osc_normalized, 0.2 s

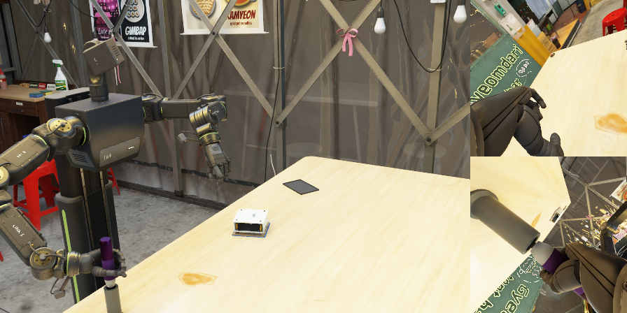R 536 -414 147, 97 16 -16, -18 98 -6, 0, tips 14 41 101, 19 41 105, 5 37 102, -10 38 102, -22 51 91. L 602 -72 294, 0 0 -100, -86 51 0, 31, tips 13 -9 91, 13 -69 92, 5 -37 63, -8 -33 55, -18 -33 50. Base. Camera 1455 -1193 837, -54 78 -31, 83 56 -5

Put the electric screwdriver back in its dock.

[0.000, 0.000, 0.000, 0.000, 0.000, 0.000, 0.99, 0.000, 0.000, 0.000, 0.000, 0.000, 0.000, 0.000, 0.000, 0.000, 0.000, 0.000, 0.000, -0.019, 0.002, 0.001, 0.000, 0.000, 0.000, 0.000, 0.000, 0.000, 0.23, 0.000, 0.000, 0.000, 0.000, 0.000, 0.000, 0.000, 0.000, 0.000, 0.000, 0.000, 0.000, 0.000, 0.000, 0.000, 0.000, 0.000, 0.000]
